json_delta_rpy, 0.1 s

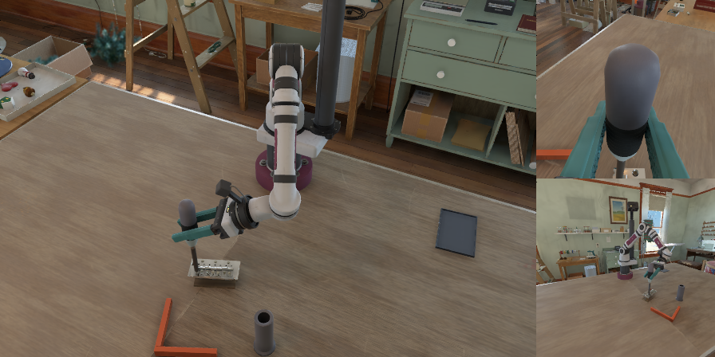R 460 -26 956, 31 -85 -43, -94 -34 -1, 34. Camera 989 457 1718, -66 -34 -67, -45 89 -1

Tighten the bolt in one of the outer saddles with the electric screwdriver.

{"arm": {"position": {"x": 0.0, "y": -0.1, "z": -0.6}, "grip": 0.00}}
